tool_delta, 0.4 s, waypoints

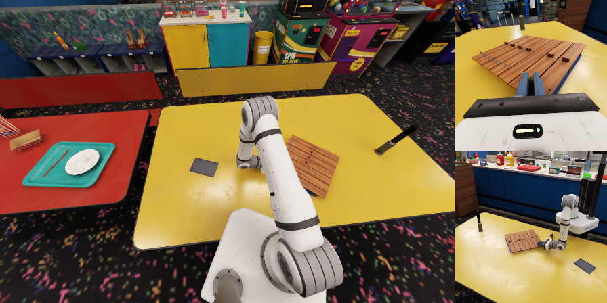R 298 741 435, 96 26 7, 8 0 -100, 10. Base. Head 22 55. Camera 785, 0 82 57, 100 0 0

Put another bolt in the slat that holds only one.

R511500495500499499500 B500500500 E500500
